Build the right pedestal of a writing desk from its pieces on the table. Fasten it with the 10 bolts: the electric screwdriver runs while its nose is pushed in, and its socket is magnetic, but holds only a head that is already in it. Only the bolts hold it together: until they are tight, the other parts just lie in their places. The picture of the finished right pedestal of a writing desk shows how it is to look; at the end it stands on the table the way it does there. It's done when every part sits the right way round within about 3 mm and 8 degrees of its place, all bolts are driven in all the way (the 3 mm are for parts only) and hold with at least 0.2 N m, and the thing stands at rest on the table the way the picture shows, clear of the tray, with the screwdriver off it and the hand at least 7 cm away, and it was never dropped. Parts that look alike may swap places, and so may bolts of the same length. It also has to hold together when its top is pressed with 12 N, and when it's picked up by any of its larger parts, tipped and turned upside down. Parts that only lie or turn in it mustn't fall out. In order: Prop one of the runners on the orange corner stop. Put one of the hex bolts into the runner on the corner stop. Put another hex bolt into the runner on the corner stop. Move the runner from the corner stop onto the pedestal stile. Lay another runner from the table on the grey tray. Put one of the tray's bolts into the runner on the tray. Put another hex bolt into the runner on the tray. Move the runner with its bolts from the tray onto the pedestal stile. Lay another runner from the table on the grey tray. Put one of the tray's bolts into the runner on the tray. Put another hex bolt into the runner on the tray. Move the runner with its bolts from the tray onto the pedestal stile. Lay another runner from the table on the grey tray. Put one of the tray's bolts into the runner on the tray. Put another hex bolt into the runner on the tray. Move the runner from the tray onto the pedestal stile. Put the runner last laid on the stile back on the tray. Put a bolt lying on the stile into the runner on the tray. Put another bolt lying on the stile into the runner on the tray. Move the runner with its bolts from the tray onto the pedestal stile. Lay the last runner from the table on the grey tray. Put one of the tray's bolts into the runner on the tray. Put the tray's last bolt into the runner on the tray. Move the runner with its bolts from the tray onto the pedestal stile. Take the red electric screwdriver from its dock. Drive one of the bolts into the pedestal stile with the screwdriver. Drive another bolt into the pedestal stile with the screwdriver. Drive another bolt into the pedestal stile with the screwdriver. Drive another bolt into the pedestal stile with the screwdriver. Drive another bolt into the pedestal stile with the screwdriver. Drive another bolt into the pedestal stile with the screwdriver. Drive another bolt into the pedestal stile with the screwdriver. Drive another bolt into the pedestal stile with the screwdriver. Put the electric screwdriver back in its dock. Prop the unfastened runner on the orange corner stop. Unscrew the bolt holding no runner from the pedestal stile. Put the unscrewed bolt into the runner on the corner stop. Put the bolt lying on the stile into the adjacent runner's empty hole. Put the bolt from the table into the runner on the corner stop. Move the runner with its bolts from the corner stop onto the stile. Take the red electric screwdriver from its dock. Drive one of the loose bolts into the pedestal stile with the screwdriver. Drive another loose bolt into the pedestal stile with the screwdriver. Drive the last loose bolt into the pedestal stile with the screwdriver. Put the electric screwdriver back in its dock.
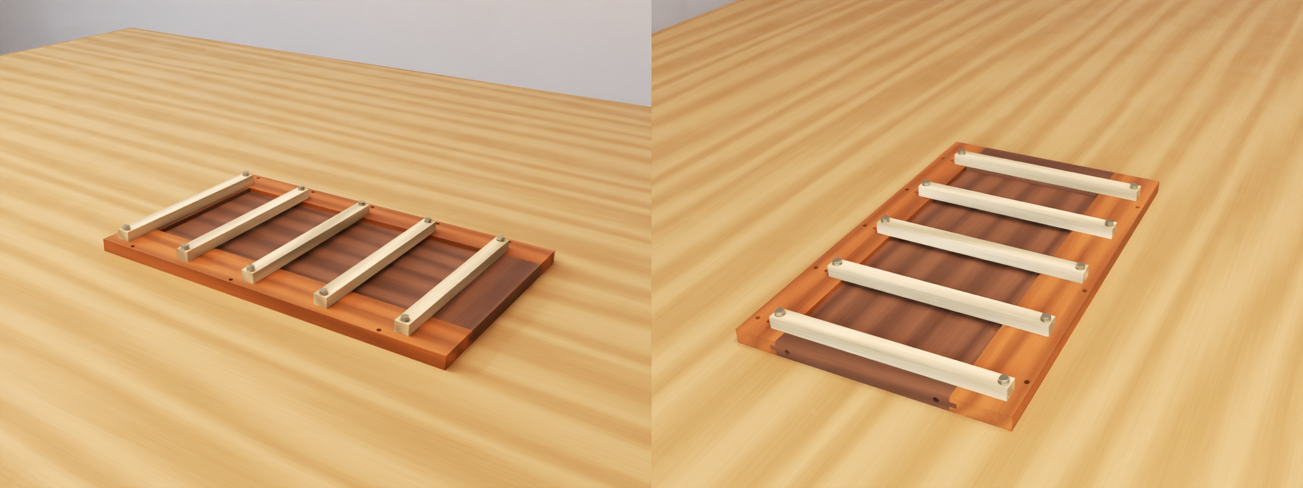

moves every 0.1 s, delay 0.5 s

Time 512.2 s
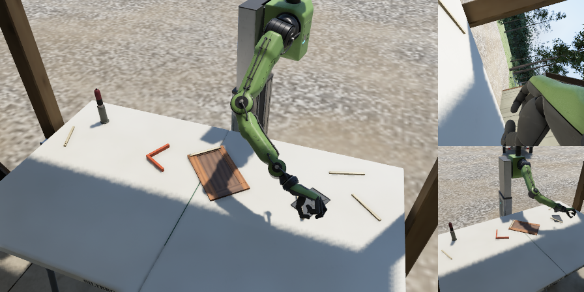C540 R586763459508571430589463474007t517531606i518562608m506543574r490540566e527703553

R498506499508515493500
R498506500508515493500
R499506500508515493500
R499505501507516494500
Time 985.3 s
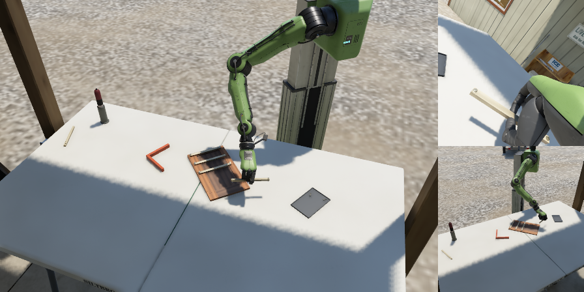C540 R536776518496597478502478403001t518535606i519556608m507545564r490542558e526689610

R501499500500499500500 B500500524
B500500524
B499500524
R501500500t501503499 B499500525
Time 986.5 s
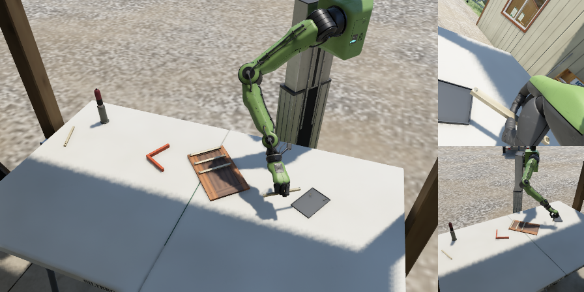C540 R568776500501597477524477406001t518534606i519556608m507545564r490542558e536690588

B500500525
B500500525
B500500525
B500500524
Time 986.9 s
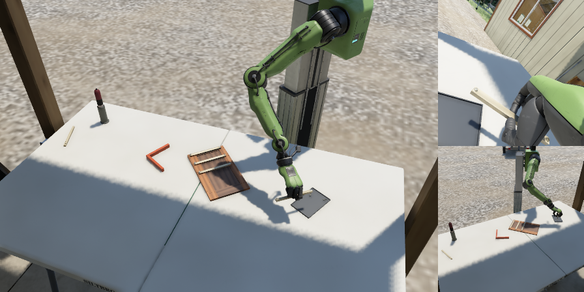C540 R579776496503597477532477408001t518534606i519556608m507545564r490542558e541690581

R499500500 B500500524
B500500523
B500500523
R499500500 B500500523
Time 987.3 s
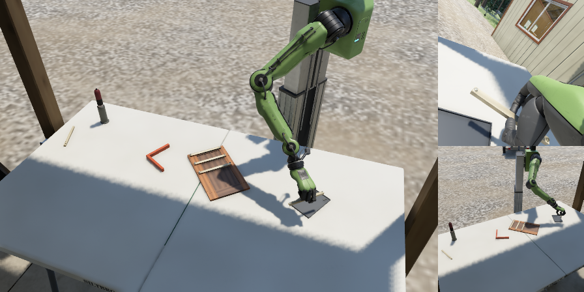C540 R590776493505597477538477410001t518534606i519556608m507545564r490542558e545690575

B500500523
B500500522
B500500522
R499500500500501500500 B500500521
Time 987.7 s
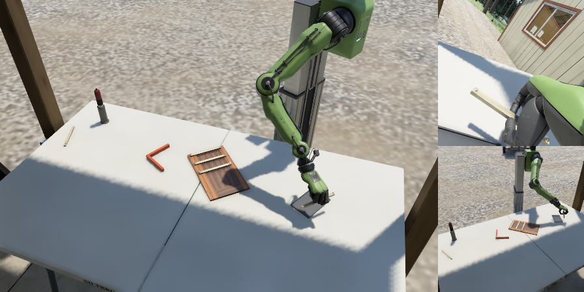C540 R602776490506597478545477414001t518534606i519556608m507545564r490542558e552690568

B500500520
R499500500 B500500520
R499500500 B500500520
R499500500t500503499 B500500519
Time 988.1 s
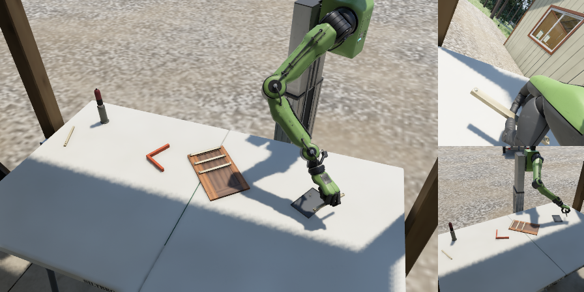C540 R612776488508597478551477417001t518534606i519556608m507545564r490542558e558689563

R498500500 B500500518
B500500517
R498499500500500500500 B500500516
R498499500 B500500516
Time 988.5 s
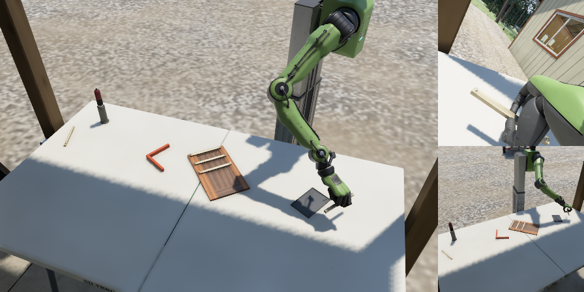C540 R622776487509597479555478420001t518534606i519556608m507545564r490542558e563689558

R499500500500501500500 B500500515
R499500500 B500500514
R499500500 B500500514
R498500500500500500500 B500500513
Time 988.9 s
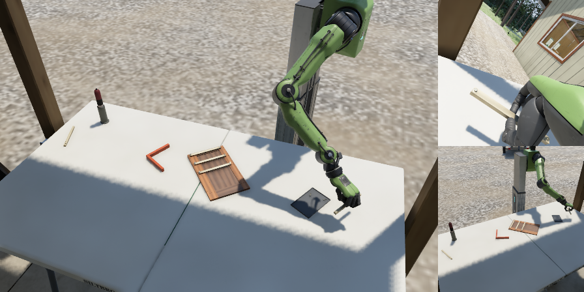C540 R629776486510597480559478423001t518534606i519556608m507545564r490542558e568689554

B500500512
R498500500 B500500511
B500500510
R498500500500501500500 B500500509
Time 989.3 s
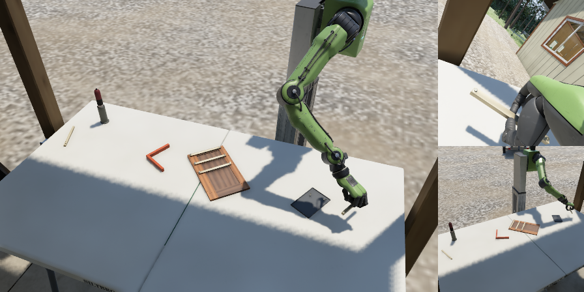C540 R636776486511598480562478425001t518534606i519556608m507545564r490542558e572689552

R498499500 B500500508
R498499500 B500500508
R498500500500500500500 B500500507
R498500499 B500500506
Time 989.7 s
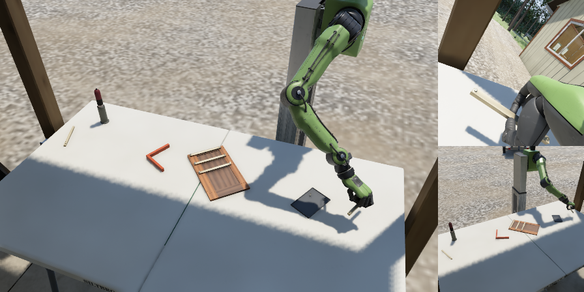C540 R641776486511598481565479427001t518534606i519556608m507545564r490542558e575688549

R498500499 B500500504
R498500500500501500500 B500500503
R498500500 B500500503
R498500500
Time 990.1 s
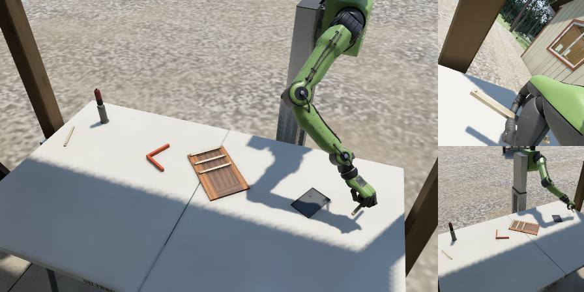C540 R644776486511598482566479428001t518534606i519556608m507545564r490542558e577688548

R498500500500500501500
R498500500
R498500500500501500500 B499500500
B498500500
